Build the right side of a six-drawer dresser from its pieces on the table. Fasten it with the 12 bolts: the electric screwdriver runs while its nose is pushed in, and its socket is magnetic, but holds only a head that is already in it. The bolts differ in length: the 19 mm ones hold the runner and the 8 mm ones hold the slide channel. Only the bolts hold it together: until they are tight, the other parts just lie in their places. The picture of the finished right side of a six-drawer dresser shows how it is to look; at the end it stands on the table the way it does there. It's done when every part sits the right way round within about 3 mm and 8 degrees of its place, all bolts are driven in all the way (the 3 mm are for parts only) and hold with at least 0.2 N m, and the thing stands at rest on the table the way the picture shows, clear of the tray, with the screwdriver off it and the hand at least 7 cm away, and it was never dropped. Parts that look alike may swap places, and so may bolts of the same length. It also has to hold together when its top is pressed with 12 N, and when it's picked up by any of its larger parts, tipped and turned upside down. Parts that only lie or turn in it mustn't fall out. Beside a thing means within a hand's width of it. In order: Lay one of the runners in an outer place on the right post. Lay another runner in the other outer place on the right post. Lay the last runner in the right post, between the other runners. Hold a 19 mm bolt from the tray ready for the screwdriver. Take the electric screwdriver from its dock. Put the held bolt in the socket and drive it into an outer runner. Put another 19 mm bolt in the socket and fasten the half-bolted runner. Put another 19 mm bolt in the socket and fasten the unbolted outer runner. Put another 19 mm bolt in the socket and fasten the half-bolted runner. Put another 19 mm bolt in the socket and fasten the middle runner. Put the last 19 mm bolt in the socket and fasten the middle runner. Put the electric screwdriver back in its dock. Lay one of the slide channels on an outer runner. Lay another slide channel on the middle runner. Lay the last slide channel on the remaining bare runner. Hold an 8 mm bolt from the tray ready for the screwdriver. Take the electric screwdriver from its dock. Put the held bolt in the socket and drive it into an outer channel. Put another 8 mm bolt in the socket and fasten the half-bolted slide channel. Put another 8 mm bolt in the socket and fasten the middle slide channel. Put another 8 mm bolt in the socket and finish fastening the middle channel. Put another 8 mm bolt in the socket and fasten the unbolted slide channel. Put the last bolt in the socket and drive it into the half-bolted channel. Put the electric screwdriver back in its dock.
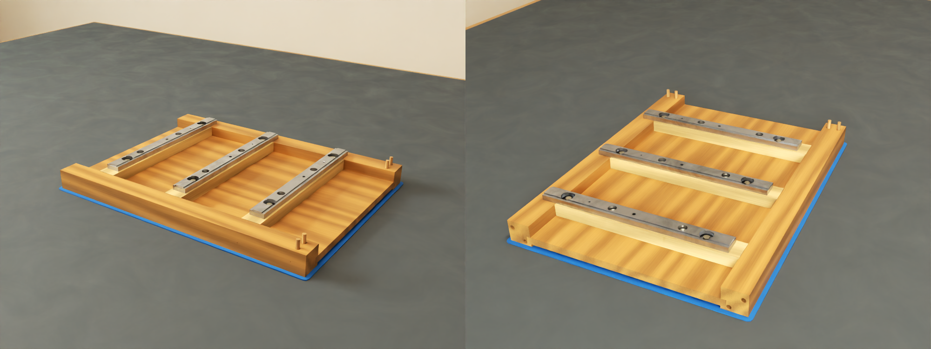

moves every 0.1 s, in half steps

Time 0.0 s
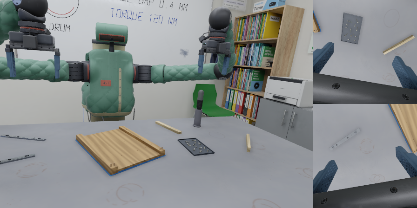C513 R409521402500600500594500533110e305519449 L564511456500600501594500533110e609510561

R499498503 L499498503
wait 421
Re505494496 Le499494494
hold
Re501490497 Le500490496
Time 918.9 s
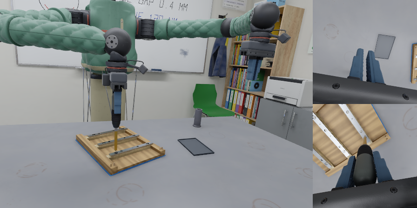C513 R473545403501600501533500406031e350480437 L592513426499600501403499474008e607446553

hold
hold
hold
hold
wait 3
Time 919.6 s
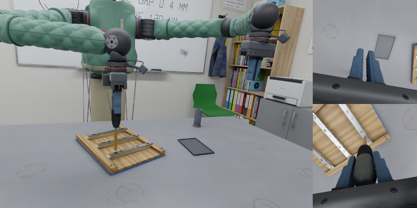C513 R473545403501600501533500406031e350480437 L592513426499600500403499474008e607446553

hold
hold
hold
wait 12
R499498503
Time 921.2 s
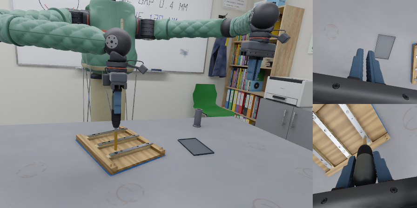C513 R473545403501600501533500406031e350480437 L592513426499600500403499474008e607446553

R501502502
R499506503
R498506501
R496504502
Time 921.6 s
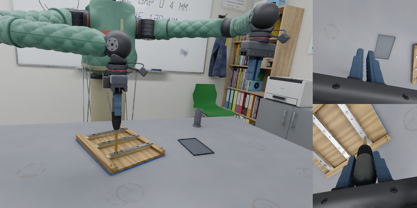C513 R474547403501600501533500406031e350481437 L592513426499600501403499474008e607446553

R496504502
R497502504
R499500503
R499500503
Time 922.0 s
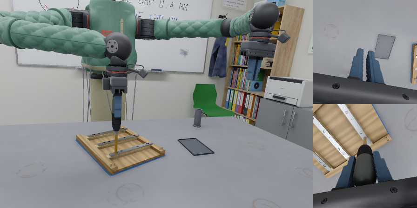C513 R474548403501600500533500406031e350481437 L592513426499600500403499474008e607446553

hold
R496500502500500500500
R496500500
R497498499
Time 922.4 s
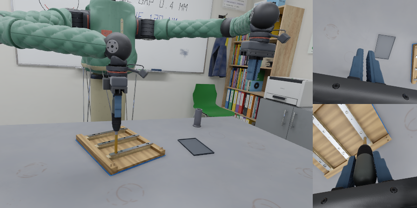C513 R474548403501600501533500406031e350481437 L592513426499600500403499474008e607446553

hold
hold
hold
hold
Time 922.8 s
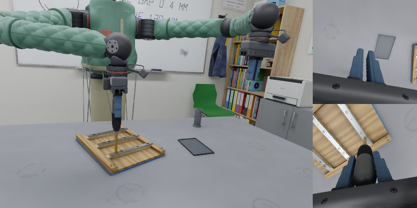C513 R474548403501600501533501406031e351481437 L592513426499600501403499474008e607446553

hold
hold
Re515522504
hold
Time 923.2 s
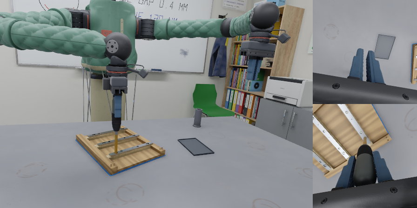C513 R474548403501600501533500406031e350483437 L592513426499600500403499474008e607446553

hold
hold
hold
hold
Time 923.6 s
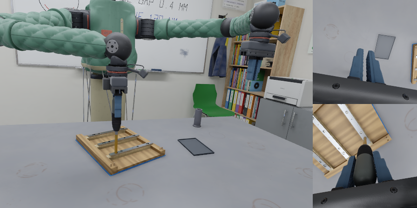C513 R474548403501600501533500406031e351483438 L592513426499600500403499474008e607446553

hold
hold
hold
hold
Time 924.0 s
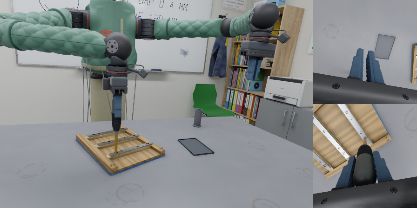C513 R474548403501600501533500406031e351483438 L592513426499600500403499474008e607446553

hold
hold
hold
hold
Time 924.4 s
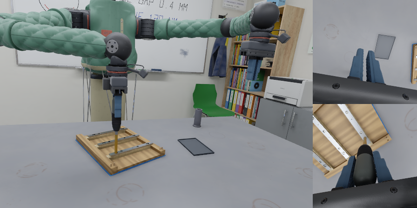C513 R474548403501600501533500406031e350483438 L592513426499600500403499474008e607446553

hold
hold
hold
R496500502
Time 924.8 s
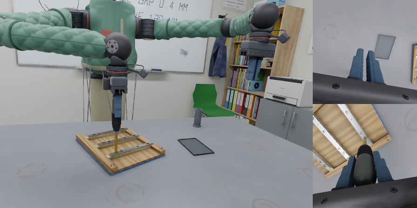C513 R474548403501600501533500406031e350483438 L592513426499600500403499474008e607446553

R496504502
R498506501
hold
hold
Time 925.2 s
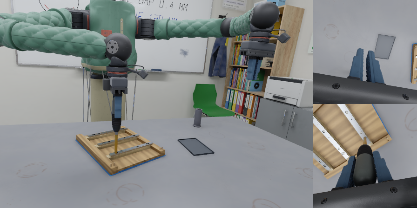C513 R474549403501600501533501406031e351484438 L592513426499600500403499474008e607446553

R496504502
hold
hold
hold
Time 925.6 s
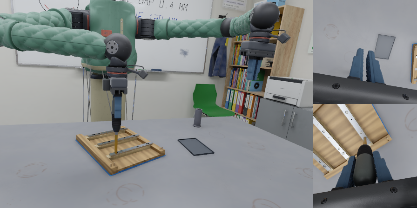C513 R474549403501600501533500406031e351484438 L592513426499600500403499474008e607446553

R498504501
R498506501
R497506504
R496506502
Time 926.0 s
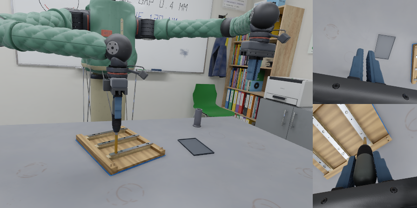C513 R474549403501600500533500406031e351484438 L592513426499600500403499474008e607446553

R496506502
R496506502
hold
R496508502
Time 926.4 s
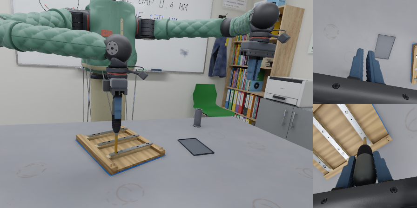C513 R474550403501600501533500406031e351484438 L592513426499600500403499474008e607446553

hold
hold
hold
hold
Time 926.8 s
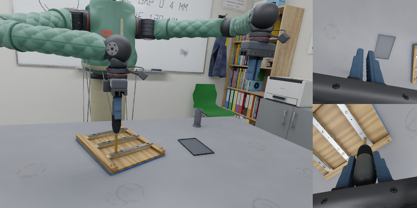C513 R474550403501600501533500406031e351484438 L592513426499600500403499474008e607446553

R498508501
hold
hold
hold
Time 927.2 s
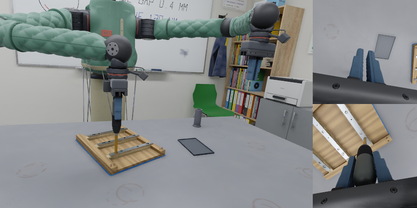C513 R474550403500600501533501406031e351484438 L592513426499600500403499474008e607446553

hold
hold
hold
hold
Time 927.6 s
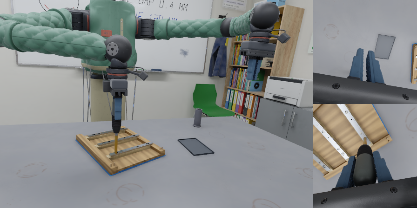C513 R474550403500600501533501406031e351484438 L592513426499600500403499474008e607446553

hold
hold
hold
hold
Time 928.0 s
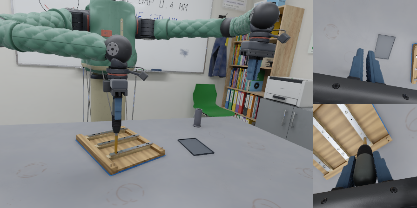C513 R474550403500600501533501406031e351484438 L592513426499600500403499474008e607446553

hold
hold
hold
hold
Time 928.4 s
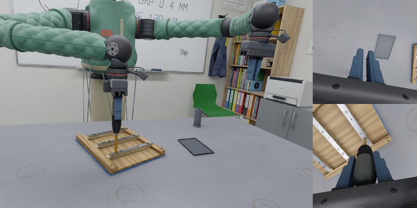C513 R474550403500600501533501406031e351484438 L592513426499600500403499474008e607446553

hold
hold
hold
hold
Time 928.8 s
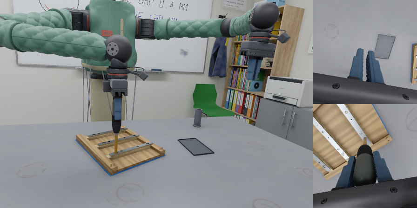C513 R474550403500600501533501406031e351484438 L592513426499600500403499474008e607446553

hold
hold
hold
hold
